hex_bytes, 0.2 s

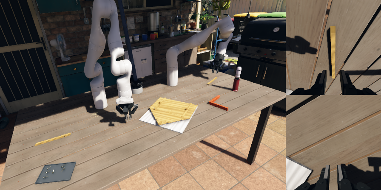R -128 568 840, -1 100 9, -100 0 -3, 13. L 612 552 1448, -29 90 -31, 72 0 -69, 26. Camera 641, -3 46 89, 100 7 0

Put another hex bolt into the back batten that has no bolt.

9729CE7EC81B78C843DA8800800800800800800B2C
